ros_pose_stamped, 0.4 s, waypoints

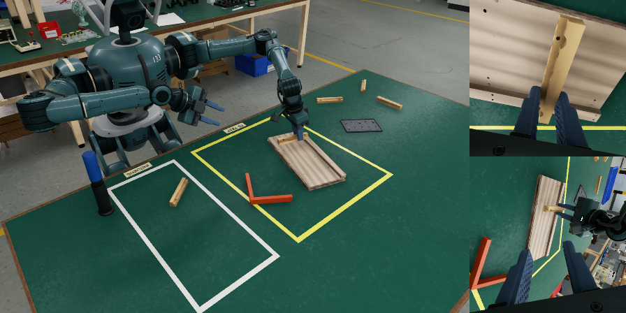R 436 90 979, 20 80 -57, -25 60 76, 36. L 518 390 824, 8 24 -97, -95 30 0, 18. Base. Camera 1220 -461 1535, -63 50 -60, 62 78 -1
right_pose: {position: {x: 0.4358, y: 0.0900, z: 0.9785}, orientation: {x: -0.070, y: 0.882, z: 0.442, w: 0.149}}
right_gripper: {position: 0.0356}
left_pose: {position: {x: 0.5181, y: 0.3900, z: 0.8237}, orientation: {x: -0.586, y: 0.800, z: 0.076, w: 0.105}}
left_gripper: {position: 0.0179}
base: {forward: 0.0000, left: 0.0000, turn_left: 0.000}

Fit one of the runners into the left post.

right_pose: {position: {x: 0.4357, y: 0.0899, z: 0.9783}, orientation: {x: -0.070, y: 0.882, z: 0.442, w: 0.149}}
left_pose: {position: {x: 0.5181, y: 0.3908, z: 0.8110}, orientation: {x: -0.586, y: 0.800, z: 0.077, w: 0.106}}
left_gripper: {position: 0.0000}
base: {forward: 0.0000, left: -0.0001, turn_left: 0.000}
